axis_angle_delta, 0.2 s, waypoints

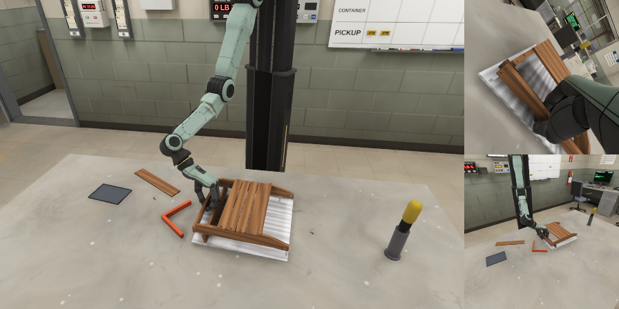R 594 216 41, 24 21 -95, -48 88 7, 0, tips 20 48 148, 26 63 149, 5 68 149, -16 68 144. Base. Camera 1147 823 768, -64 -56 -53, -65 76 -1

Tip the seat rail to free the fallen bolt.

position: 0.0 0.0 -0.1; rotation: 0.13 0.19 -0.97 0.3; thumb: 0.4 2.9 -1.3; index: 0.0 -1.3 -0.7; middle: 0.1 -1.1 -0.5; ring: 0.1 -0.4 -0.1
base: 0.0 0.0 0.0
